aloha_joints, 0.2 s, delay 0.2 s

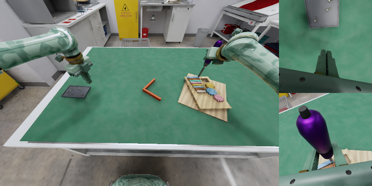R joints 81 55 -54 94 63 -82 -108, 713 -403 175, 75 -20 -63, -25 -97 1, 31. L joints 112 45 -98 82 130 -104 137, 602 284 101, -2 -4 -100, 93 -37 0, 2. Torso joints 187. Base. Head 0 50. Camera 215 0 454, 65 0 -76, 0 -100 0
[1.948, 0.784, -1.711, 1.430, 2.274, -1.818, 2.399, 0.01, 1.413, 0.966, -0.944, 1.632, 1.098, -1.440, -1.893, 0.28, 0.187, 0.000, 0.000, 0.000, 0.001, 0.867]

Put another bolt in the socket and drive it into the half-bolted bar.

[1.951, 0.572, -1.686, 1.307, 2.359, -1.807, 2.451, 0.00, 1.410, 0.973, -0.941, 1.634, 1.101, -1.434, -1.898, 0.00, 0.187, 0.000, 0.000, 0.000, 0.001, 0.867]
